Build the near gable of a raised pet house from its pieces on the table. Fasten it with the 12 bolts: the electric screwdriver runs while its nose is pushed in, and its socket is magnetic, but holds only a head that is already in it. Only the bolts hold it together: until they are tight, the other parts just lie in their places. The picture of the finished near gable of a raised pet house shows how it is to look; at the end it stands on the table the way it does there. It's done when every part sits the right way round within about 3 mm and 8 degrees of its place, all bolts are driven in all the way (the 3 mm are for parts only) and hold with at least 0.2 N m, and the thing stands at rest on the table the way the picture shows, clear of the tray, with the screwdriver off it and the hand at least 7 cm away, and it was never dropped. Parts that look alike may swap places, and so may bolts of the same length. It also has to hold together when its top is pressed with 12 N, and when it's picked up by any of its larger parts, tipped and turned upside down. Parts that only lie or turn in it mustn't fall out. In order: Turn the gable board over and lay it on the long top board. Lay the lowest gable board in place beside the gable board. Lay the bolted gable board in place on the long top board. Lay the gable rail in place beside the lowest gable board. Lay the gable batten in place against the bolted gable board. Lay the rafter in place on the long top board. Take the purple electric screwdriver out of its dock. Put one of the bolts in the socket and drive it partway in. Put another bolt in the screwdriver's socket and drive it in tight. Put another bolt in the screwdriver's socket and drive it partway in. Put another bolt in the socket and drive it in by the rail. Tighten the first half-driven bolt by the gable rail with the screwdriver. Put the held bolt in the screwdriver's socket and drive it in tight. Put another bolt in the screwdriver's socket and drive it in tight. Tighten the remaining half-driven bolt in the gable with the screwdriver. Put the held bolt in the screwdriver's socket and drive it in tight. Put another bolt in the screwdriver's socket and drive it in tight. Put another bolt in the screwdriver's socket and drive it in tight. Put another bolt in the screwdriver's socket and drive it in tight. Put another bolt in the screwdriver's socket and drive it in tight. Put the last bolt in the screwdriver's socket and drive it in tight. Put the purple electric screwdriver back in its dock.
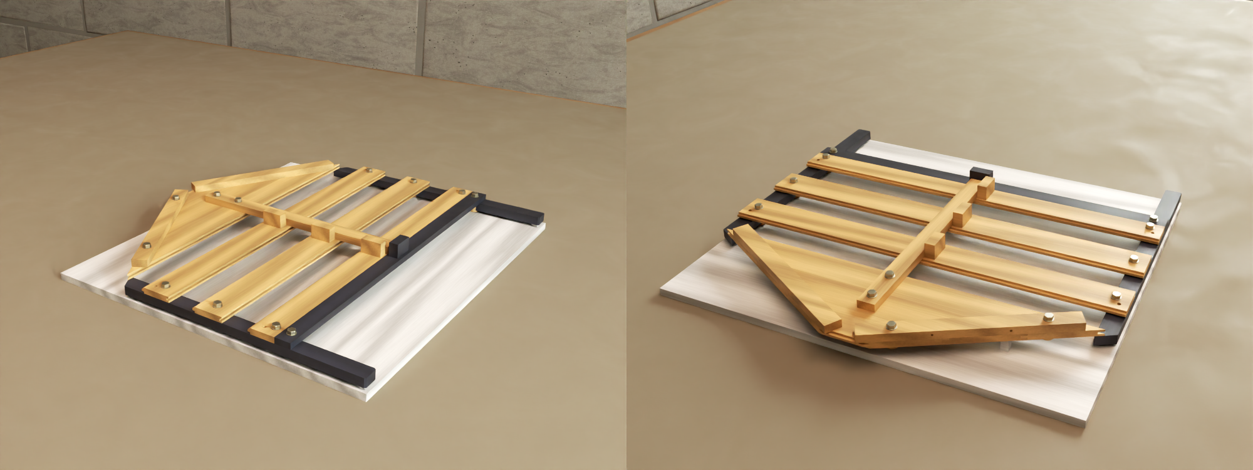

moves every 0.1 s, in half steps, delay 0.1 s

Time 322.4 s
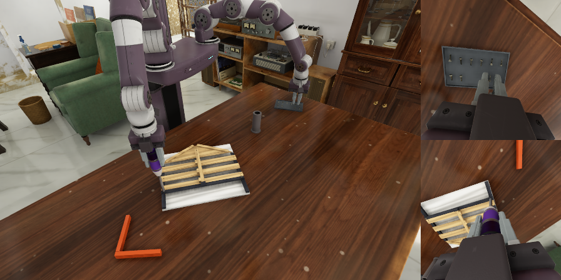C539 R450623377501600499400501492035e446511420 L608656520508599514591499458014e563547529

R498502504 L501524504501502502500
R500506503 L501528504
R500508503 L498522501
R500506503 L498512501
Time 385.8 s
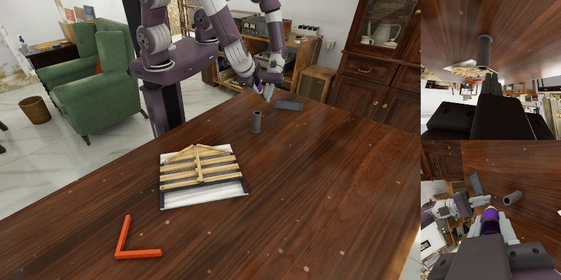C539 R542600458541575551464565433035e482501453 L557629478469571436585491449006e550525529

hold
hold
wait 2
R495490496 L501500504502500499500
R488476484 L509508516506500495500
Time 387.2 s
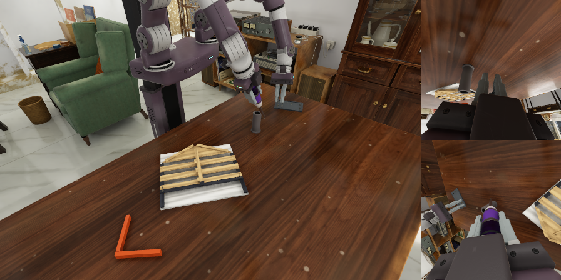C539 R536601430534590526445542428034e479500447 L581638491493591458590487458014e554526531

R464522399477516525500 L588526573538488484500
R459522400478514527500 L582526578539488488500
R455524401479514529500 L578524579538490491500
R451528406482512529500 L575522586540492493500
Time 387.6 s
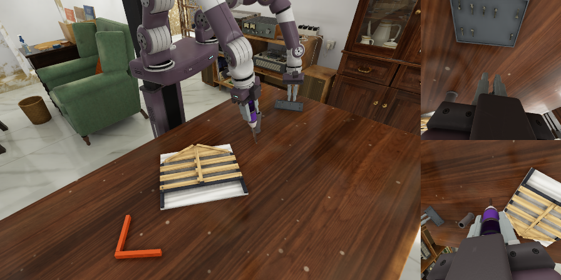C539 R528607409518598508431518430035e481504440 L600644506505598483592489462014e561531532

R454534419485510526500 L572524591539492495500
R469538453491506517500 L564528587536492498500
R485534481 L551534574532494499500
R495522496 L529538548522496499500
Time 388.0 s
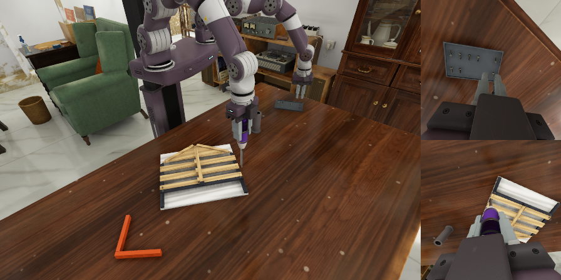C539 R520615395502600500426501433035e484511434 L615650523506599508594497465014e566544535

R497510500498500501500 L510534523
R497502500 L499522508504500499500
L498512504
R498496501
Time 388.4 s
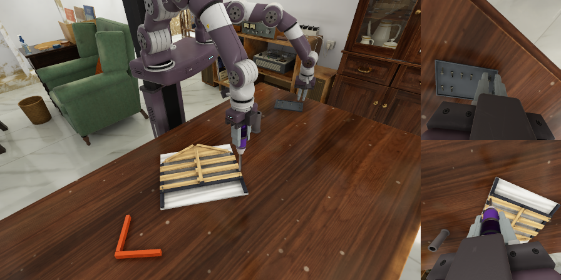C539 R520618394501600499426500433035e485513433 L617657528506599515594500466014e566551535

hold
hold
hold
hold
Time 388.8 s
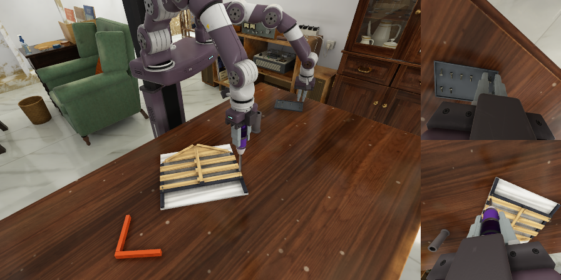C539 R520618394501600499426500433035e485513433 L617657528506599516594500466014e566551535

hold
hold
hold
hold
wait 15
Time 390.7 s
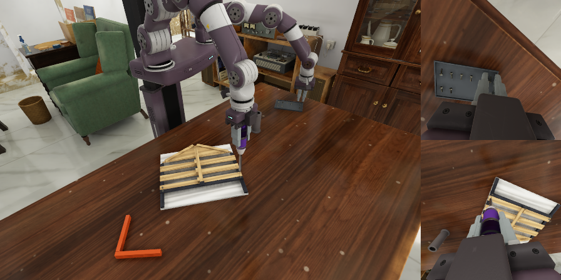C539 R520618394501600499426500433035e485513433 L617657528506599516594500466014e566551535

hold
hold
hold
hold
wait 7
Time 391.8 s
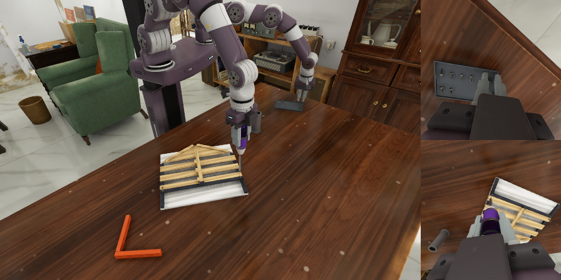C539 R520618394501600499426500433035e485513433 L617657528506599516594500466014e566551535

hold
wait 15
R498498501
R496500501
R494502499
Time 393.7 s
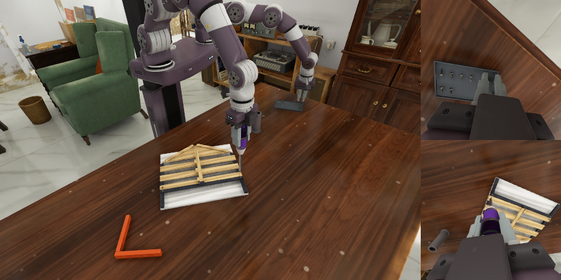C539 R520618394501600499426500433035e485513433 L617657528506599516594500466014e566551535

R496504501
R497504502
R498502501
R498500501
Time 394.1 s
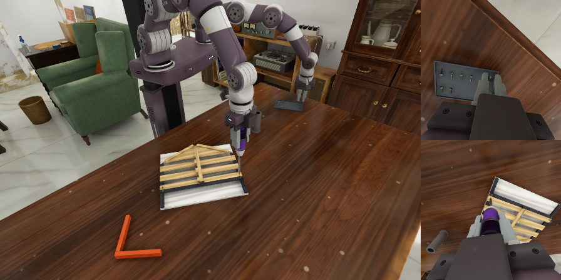C539 R519620394501600499426500433035e485514432 L617657528506599516594500466014e566551535

R498500501
hold
R498498501
R500498503
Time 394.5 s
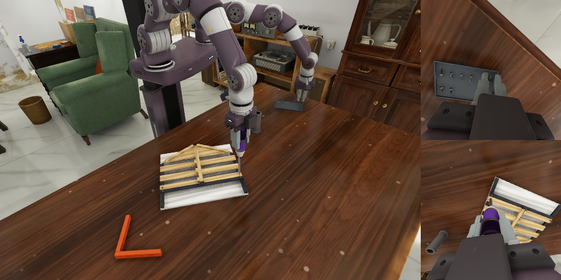C539 R519620394501600499426500433035e485514432 L617657528506599516594500466014e566551535

hold
R497498502
hold
R498498501
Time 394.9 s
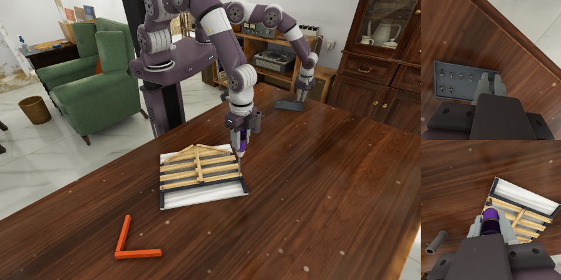C539 R519621394501600499426500433035e485514432 L617657528506599516594500466014e566551535

hold
hold
R498498501
hold
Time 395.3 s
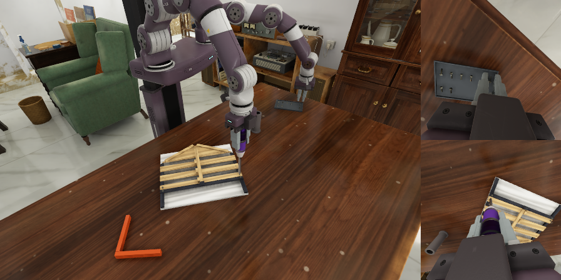C539 R520621394501600499426500433035e485515432 L617657528506599516594500466014e566551535

R498498501
R500500500
hold
R498500501
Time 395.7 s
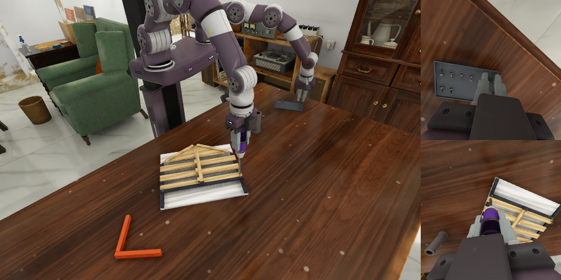C539 R520622394501600499426500433035e485516432 L617657528506599516594500466014e566551535

hold
R497498502
R498498501
hold
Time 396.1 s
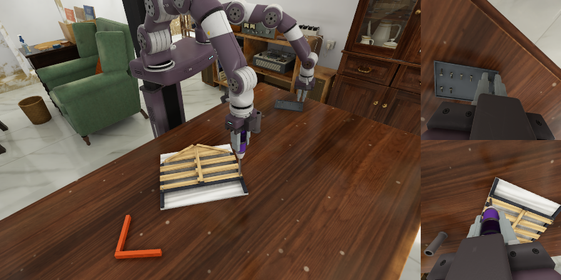C539 R520623394501600499426500433035e485516432 L617657528506599516594500466014e566551535

R498498501
hold
R498498501
hold
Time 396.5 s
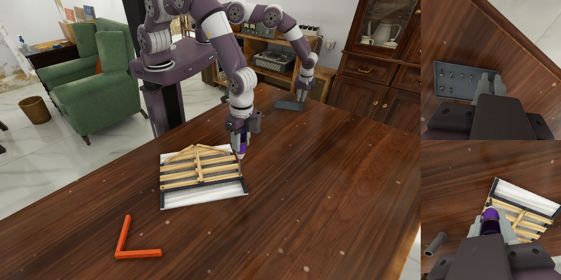C539 R520623394501600499426500433035e486516431 L617657528506599516594500466014e566551535

R498500501
hold
R498496501
hold
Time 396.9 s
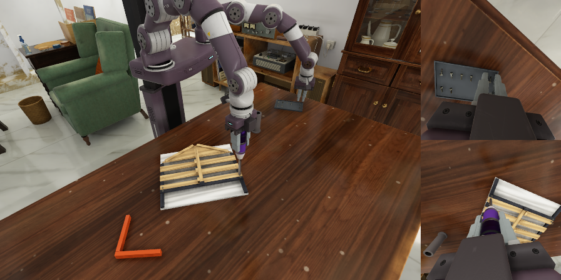C539 R520623394501600499426500433035e486516431 L617657528506599516594500466014e566551535

hold
hold
hold
hold
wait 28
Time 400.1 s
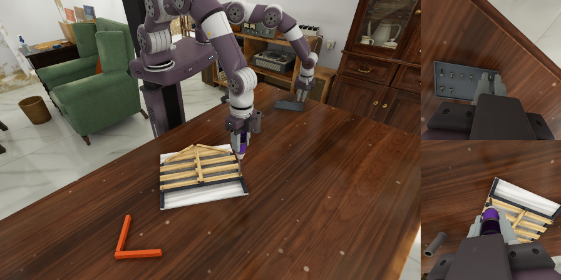C539 R520623394501600499426500433035e486516431 L617657528506599516594500466014e566551535

hold
L498498501500500500495
R500500503 L498510501
R498504504 L498524501500502500500
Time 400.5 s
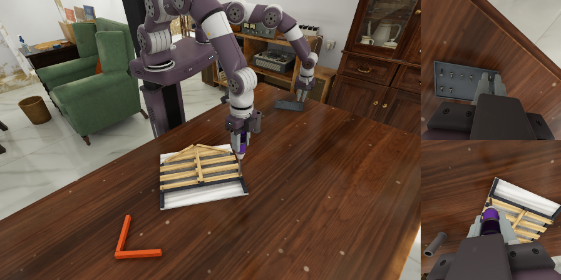C539 R520623394501600499426500433035e486516431 L617657528506599516594500466008e567552535

R498506504 L498528501
R498508501 L500520500
R498508501
R498506501 L497502500500500500503
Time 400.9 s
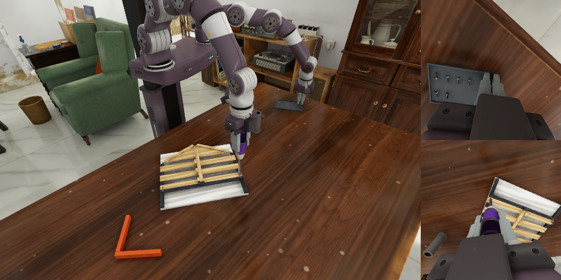C539 R520624394501600499426500433035e486517431 L617662528506599516594500465008e566557535

L498498501500500500503
R500504503 L498498501
R499506506 L500498500500500500496
R496504505
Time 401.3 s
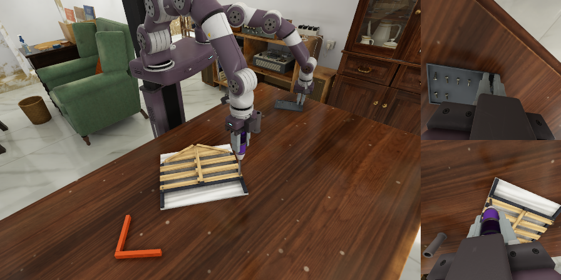C539 R520624394501600499426500433035e486517431 L617663528506599516594500465003e567558535

R495504504 L496498498
R496506501 L495498496
L495498494
R497504500 L495498494
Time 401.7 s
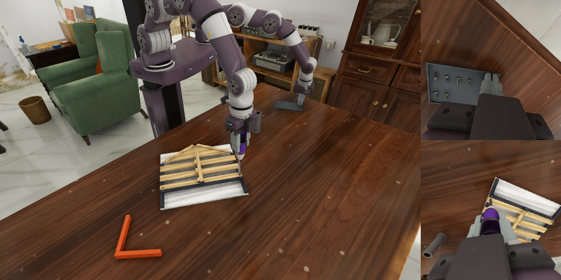C539 R519624394501600499426500433035e486517431 L617663527506599516594500465003e566557535

R500504500 L496498495494500502500
R501504502 L498500497486500505500
R501504504 L499500498482500506500
R499504506 L499502498480500507500
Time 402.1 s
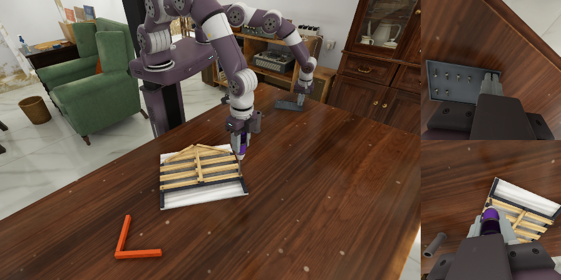C539 R520624394500600499426500433035e486517431 L616663526503599510594500465003e567557537

L497502500486500505500
R496502505 L497502500
L497502500
R497504502
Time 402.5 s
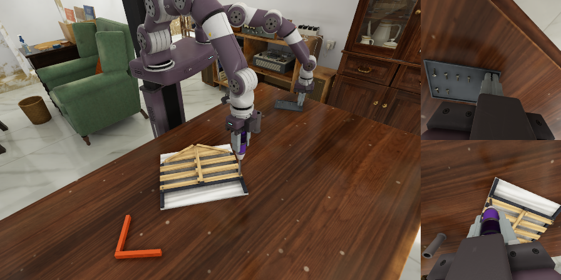C539 R520624394501600498426499433035e486516432 L617663526500600502594500465003e568558539

hold
L497502502500500500495
hold
R498504501
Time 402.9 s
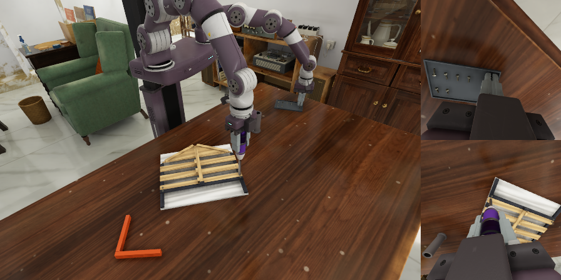C539 R520624394501600498426499433035e486517432 L617663526501600502594500465002e568558539

hold
hold
R500500503
R500496500
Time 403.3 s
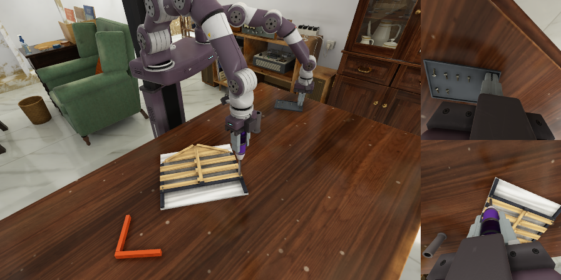C539 R520624394501600499426500433035e486517431 L617663526501600502594500465002e568558539

hold
hold
hold
hold
hold
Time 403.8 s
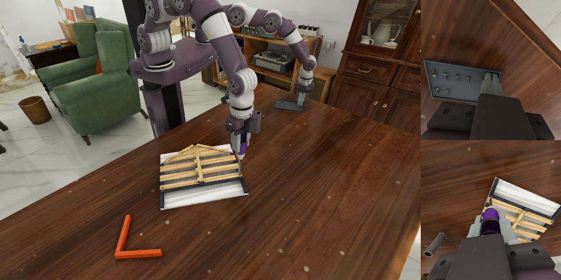C539 R520623394501600499426500433035e486517431 L617663526501600502594500465002e568558539

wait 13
L497500500
R500500503 L497482500
R500502503 L497460500
R497506502500500497500 L498446501
R497508502 L497450502
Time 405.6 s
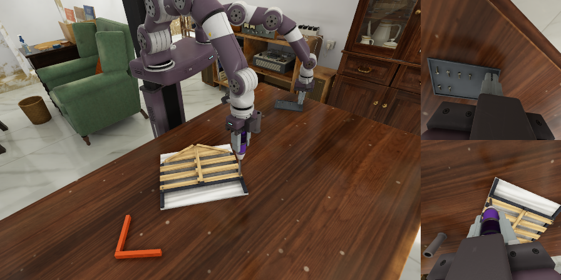C539 R520624394500600499426499433035e486517431 L616658526501600502594500465002e568551539

R497506502 L497466502
hold
hold
R500506503
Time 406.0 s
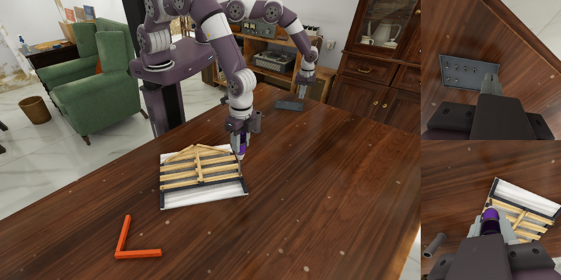C539 R519624394501600499426500433035e486517431 L616652526500600502594500465002e567547539

hold
hold
hold
hold
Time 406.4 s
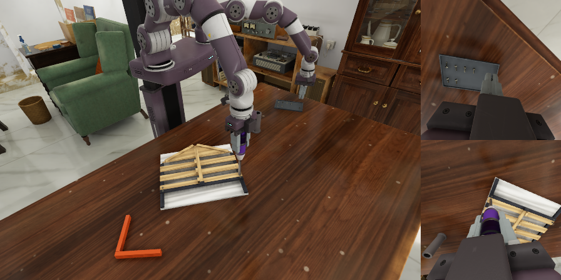C539 R520624394501600498426500433035e486517431 L616652526500600502594500465002e567547539

hold
hold
hold
hold
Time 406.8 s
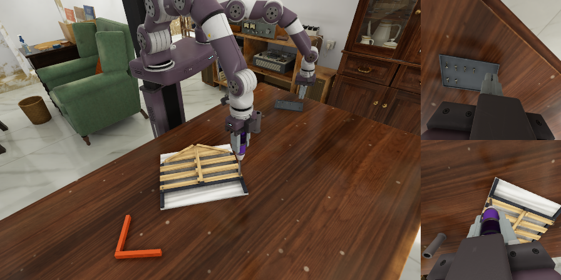C539 R520624394501600498426500433035e486517431 L616652526500600502594500465002e567547539

R500506503
hold
hold
R497504502
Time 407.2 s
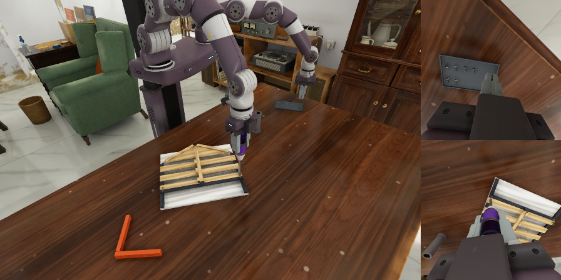C539 R520624394501600498426499433035e486517431 L616652526500600502594500465002e567547539

hold
hold
R500504503
hold
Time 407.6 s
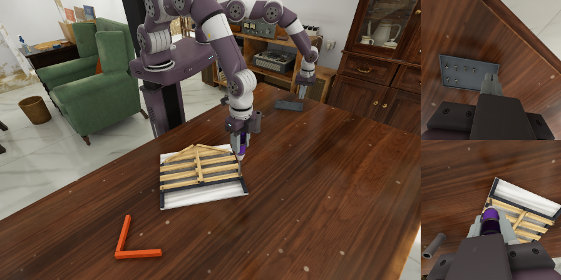C539 R519624394501600498426500433035e486517431 L616652526500600502594500465002e567547539

hold
hold
hold
R497506502
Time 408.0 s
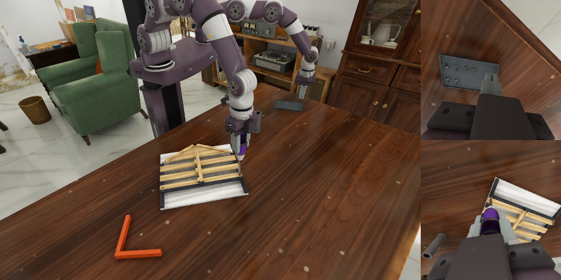C539 R520625394501600498426500433035e486517431 L616652526500600502594500465002e567547539

hold
hold
hold
hold
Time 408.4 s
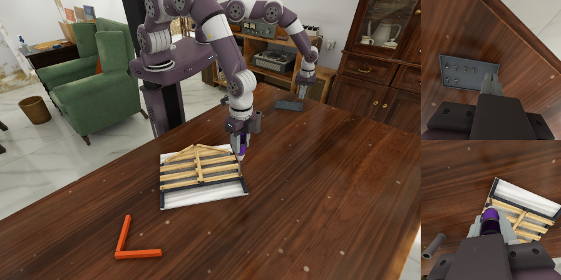C539 R519625394501600498426500433035e486517431 L616652526500600502594500465002e567547539

hold
R500504503
hold
hold
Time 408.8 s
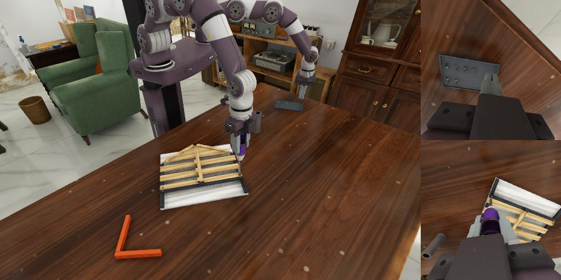C539 R520625394501600498426500432035e486517431 L616652526500600502594500465002e567547539

hold
hold
hold
hold
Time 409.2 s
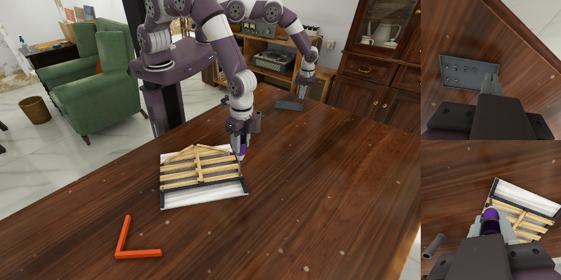C539 R520625394501600498426500433035e486517431 L616652526500600502594500465002e567547539

R500500503
R500494503
R501494502
hold
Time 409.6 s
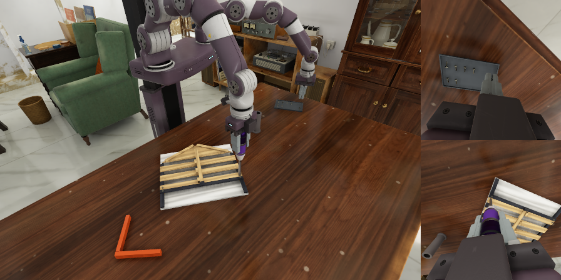C539 R520624394501600499426500433035e486517431 L616652526500600502594500465002e567547539

hold
hold
hold
hold
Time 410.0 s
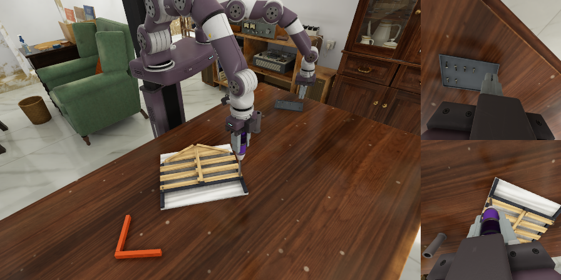C539 R520624394501600499426500433035e486517431 L616652526500600502594500465002e567547539

hold
hold
hold
hold
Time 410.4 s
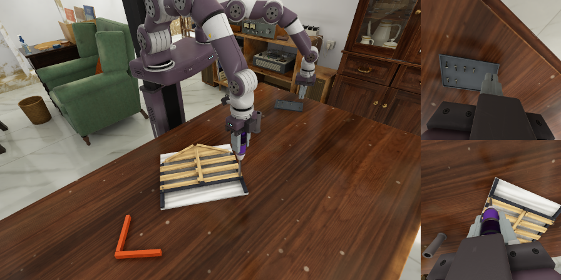C539 R520624394501600499426500433035e486517431 L616652526500600502594500465002e567547539

hold
hold
hold
hold
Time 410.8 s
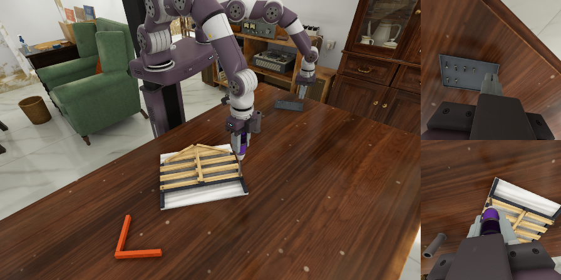C539 R520624394501600499426500433035e486517431 L616652526500600502594500465002e567547539

hold
hold
hold
hold
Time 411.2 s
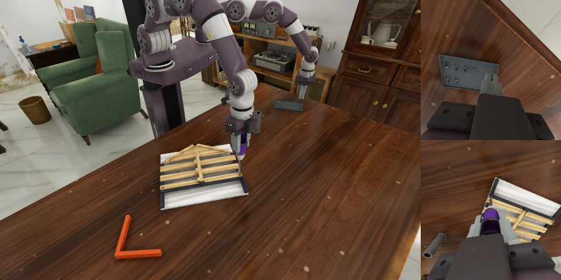C539 R520624394501600499426500433035e486517431 L616652526500600502594500465002e567547539

hold
hold
hold
hold
